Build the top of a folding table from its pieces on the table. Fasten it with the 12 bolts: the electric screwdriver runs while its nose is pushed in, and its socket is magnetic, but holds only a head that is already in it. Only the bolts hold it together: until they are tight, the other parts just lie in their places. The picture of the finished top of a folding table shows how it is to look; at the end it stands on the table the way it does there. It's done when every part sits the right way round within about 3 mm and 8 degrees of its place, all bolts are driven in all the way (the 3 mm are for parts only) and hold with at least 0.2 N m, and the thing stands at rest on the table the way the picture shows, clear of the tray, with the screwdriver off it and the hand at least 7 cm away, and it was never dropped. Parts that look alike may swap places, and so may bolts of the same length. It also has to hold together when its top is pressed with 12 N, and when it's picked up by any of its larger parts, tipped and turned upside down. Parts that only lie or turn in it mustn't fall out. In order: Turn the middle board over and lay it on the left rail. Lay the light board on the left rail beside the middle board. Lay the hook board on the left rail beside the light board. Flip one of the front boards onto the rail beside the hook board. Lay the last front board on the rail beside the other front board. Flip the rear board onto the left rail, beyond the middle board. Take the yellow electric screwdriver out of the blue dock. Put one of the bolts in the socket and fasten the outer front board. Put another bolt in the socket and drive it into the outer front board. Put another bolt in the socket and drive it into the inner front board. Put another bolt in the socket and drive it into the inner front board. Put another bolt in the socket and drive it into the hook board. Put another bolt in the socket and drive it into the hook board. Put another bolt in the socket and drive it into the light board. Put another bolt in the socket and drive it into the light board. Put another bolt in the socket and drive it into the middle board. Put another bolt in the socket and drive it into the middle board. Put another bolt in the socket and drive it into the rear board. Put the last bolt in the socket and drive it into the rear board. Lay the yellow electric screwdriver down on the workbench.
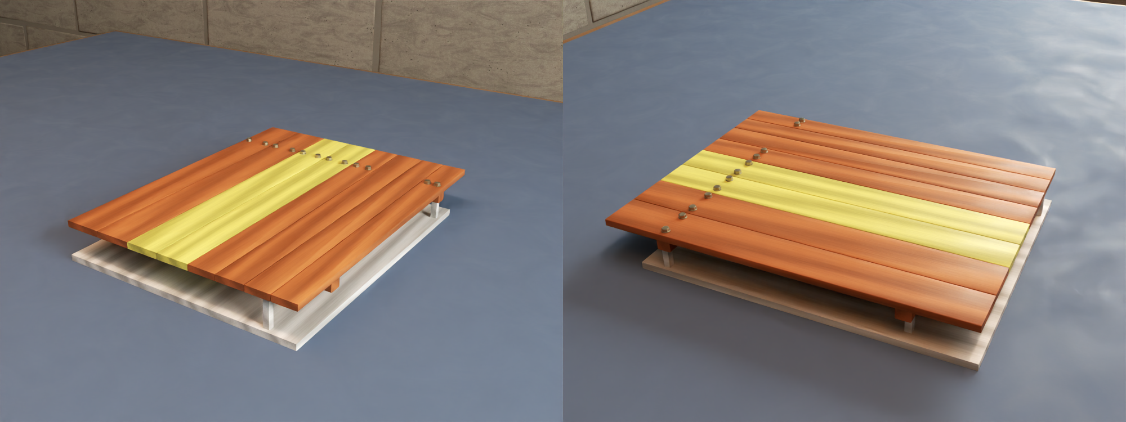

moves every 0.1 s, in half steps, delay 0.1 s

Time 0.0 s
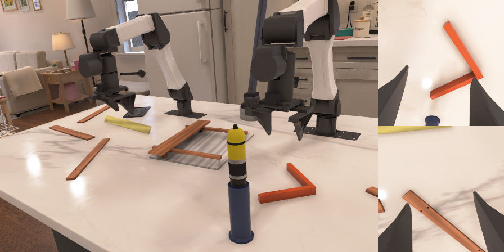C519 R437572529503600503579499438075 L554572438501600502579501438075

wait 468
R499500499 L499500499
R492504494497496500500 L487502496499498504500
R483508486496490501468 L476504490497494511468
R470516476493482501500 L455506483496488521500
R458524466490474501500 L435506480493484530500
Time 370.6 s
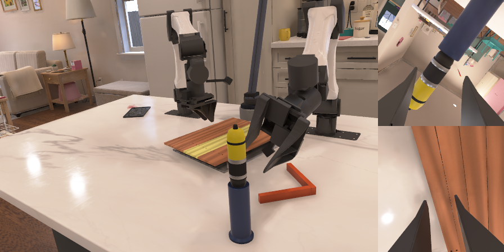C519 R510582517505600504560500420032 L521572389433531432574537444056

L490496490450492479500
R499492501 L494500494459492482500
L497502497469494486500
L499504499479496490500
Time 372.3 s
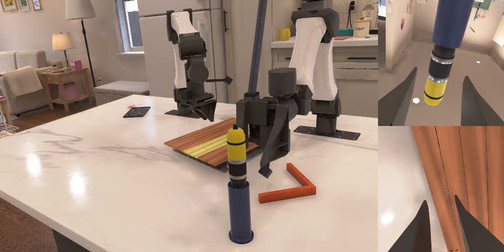C519 R510582517505600504560500420032 L518570384443512419582501442056

L470498462500500500500
L475502466
L479506473
L486508480
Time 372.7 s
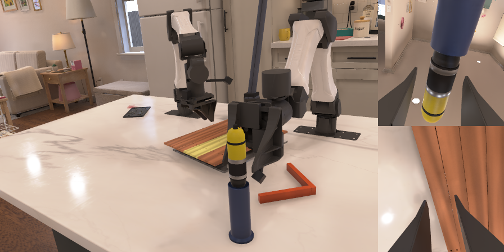C519 R510582517505600504560500420032 L513569377443511419582501442056

L489508486
L493506490
hold
L499504499500502500460
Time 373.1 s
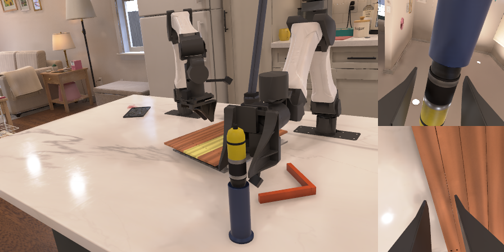C519 R510582517505600504560500420032 L511570375443511419582501442056

L499504499501502499460
L499504499501500499460
L499506501501500499468
hold
L503508497
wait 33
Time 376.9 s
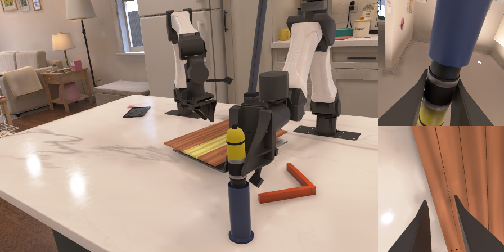C519 R510582517505600503560500420032 L511570375442511419581500442032

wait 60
R497494503 L501502499500500500500
R487496504 L499494499499500501500
R476498510500498500495 L496480499496500504500
R459500518500494500500 L500458494492500506500
R442500527499492499495 L497430494489500508500
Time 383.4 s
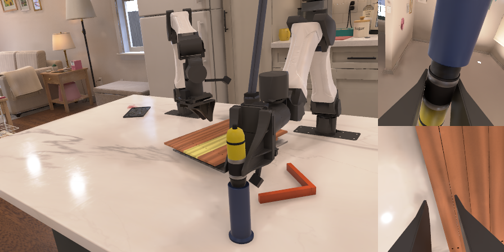C519 R507582517505600503561500421028 L511569375442511419582501442032

R425500535499488499500 L494396494486500511500
R412500543497486500495 L497362492482500516500
R407500548497486500500 L493334493477500517500
R404500554496484499495 L493318490476500518500
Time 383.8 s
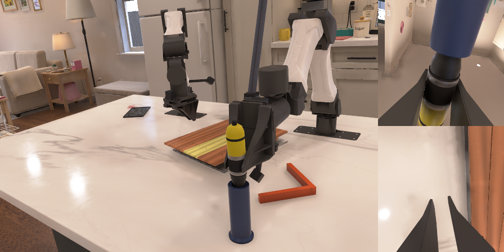C519 R493582524505600503566499425018 L511566375443513419582501442032

R407502559496484499500 L500314489
R410504568497484500497 L497320497
R417504575497482500500 L494332503479502516500
R421504579497482500500 L492346511480506514500
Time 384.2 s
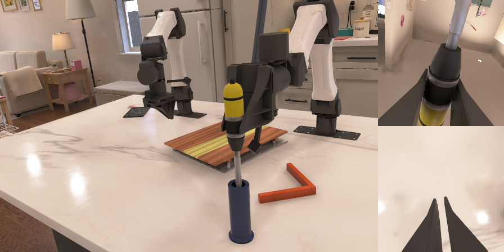C519 R475583535506600502574497432009 L511547375442510419581501442032

R424506582497482500500 L483360525479510513500
R428508584497482500500 L470372544477516511500
R431510586497480500500 L453384564476524513500
R436508589497480500500 L444394579475530514500
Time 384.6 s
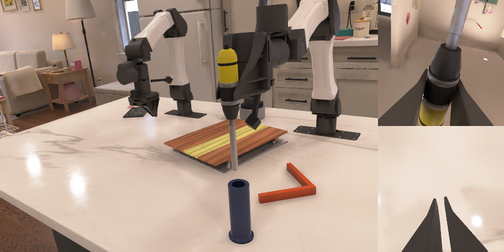C519 R459584551506600500581495442009 L508535379438510422578499437032

R442506595496480501500 L441406593473534513500
R448506600496480501500 L442416600473536513500
R452506605496478501500 L448422603473536513500
R459508606496478501500 L451424603473536513500
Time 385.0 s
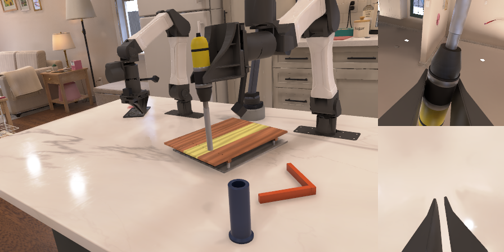C519 R447586569506600498588494453009 L497531397422506438562495422032

R463508610496478501500 L452426610472538514500
R469508610497476503500 L456426615473538516500
R475508610497476503500 L465426620472536517500
R485508609497476503500 L470426620473536518500
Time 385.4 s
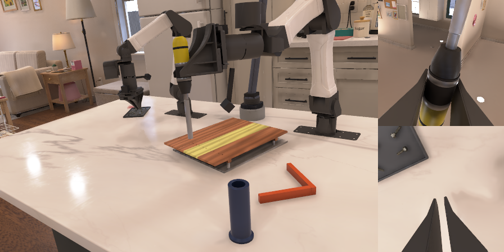C519 R440587591505600496594494467009 L487531418409504460540489409032

R490510606497476503500 L479428620473538518500
R496512598497478503500 L485432617475536520500
R499516586499480501500 L492436619473536521500
R500522571500484500500 L494438622473536521500
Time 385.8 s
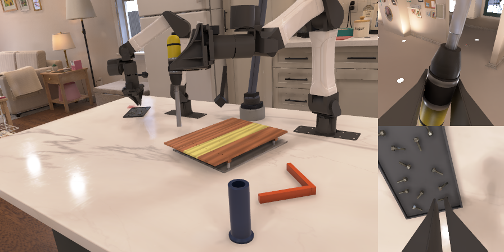C519 R437589611503600495598496483009 L483531441401501484516482403032

R503526551499490499500 L502438620476538521500
R503526534499494499500 L506440619476538521500
R504522518 L511446616476536524500
R503516508 L516452617477536525500
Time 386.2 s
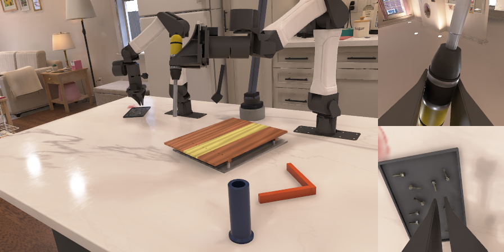C519 R437593622503600494599496490009 L483531465401499510490475404032

R501510501 L523454616477536525500
L530454615477536525500
L535454612479538527500
L543456610480538528500
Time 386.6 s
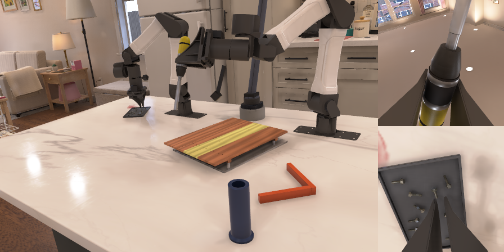C519 R437595623503600494600496491009 L487533488406497535468467411032

L547460606480536528500
L551466605480536528500
R501504501 L554470599483536528500
L554470590486534528500
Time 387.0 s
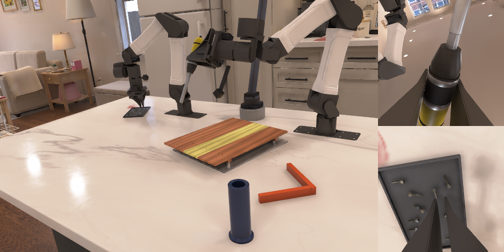C519 R437595623503600494600496491009 L496535510420495559448458426032

L551470576487528527500
L542468559487522527500
L531466542490516527500
L521464527493510524500
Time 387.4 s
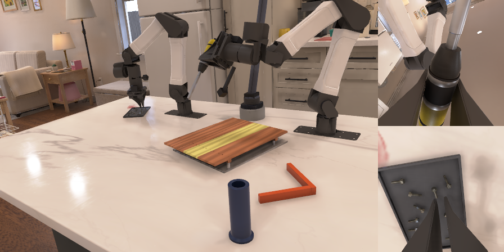C519 R437595623503600494600496491009 L506538525434495575436451441032

hold
L503460503
hold
hold
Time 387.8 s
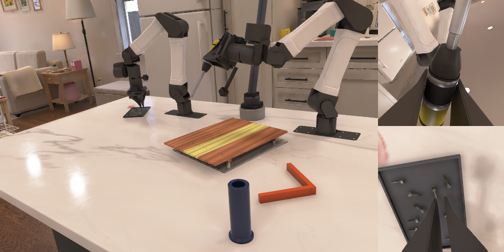C519 R437595623503600494600496491009 L509538529438495578434449444032

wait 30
R499506501
R497510500
R497514500
R497516500
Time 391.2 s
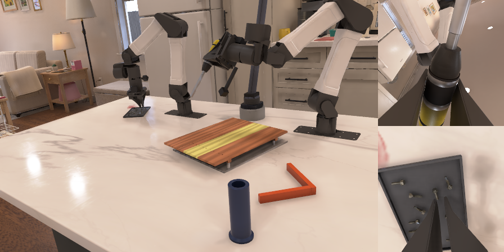C519 R437596623504600494600496491009 L509538529438495578434449444032

R494514500
R494512500
hold
R500506500
